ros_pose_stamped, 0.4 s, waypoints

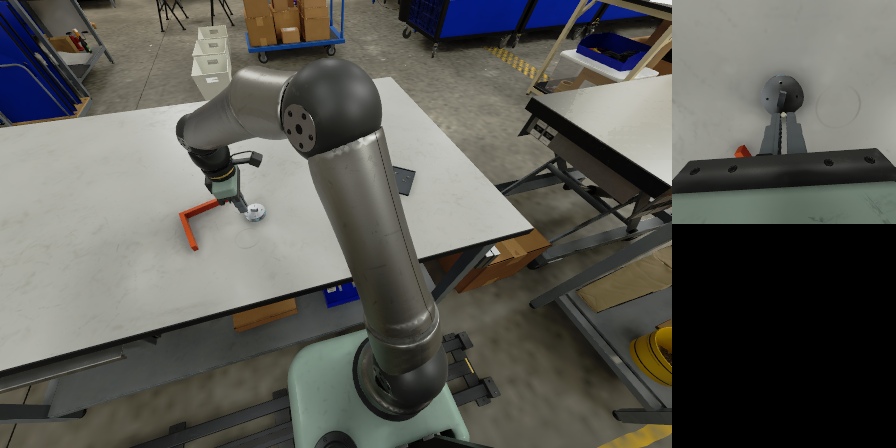R 495 264 42, 0 -8 -100, -100 2 -1, 6. Base. Camera 4 131 548, 58 -15 -80, -25 -97 0
pose: {position: {x: 0.4950, y: 0.2644, z: 0.0419}, orientation: {x: 0.699, y: -0.714, z: 0.031, w: 0.028}}
gripper: {position: 0.0061}
base: {forward: 0.0000, left: 0.0000, turn_left: 0.000}

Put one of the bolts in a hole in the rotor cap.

pose: {position: {x: 0.4950, y: 0.2635, z: 0.0342}, orientation: {x: 0.699, y: -0.714, z: 0.031, w: 0.027}}
gripper: {position: 0.0000}
base: {forward: 0.0001, left: 0.0002, turn_left: 0.000}
